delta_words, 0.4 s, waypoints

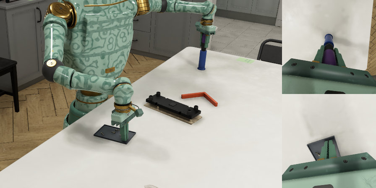R -27 834 1379, 7 100 -4, -48 0 -88, 3. L 398 701 2223, -1 100 0, -53 0 85, 31. Base. Camera 851, 2 42 91, 100 -5 0

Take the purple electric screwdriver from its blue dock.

R right 10 up 20 away 9 tipaway 2 cw 4 tipright 2 close 3 L left 1 up 72 near 1 tipaway 0 close 30 B500500500
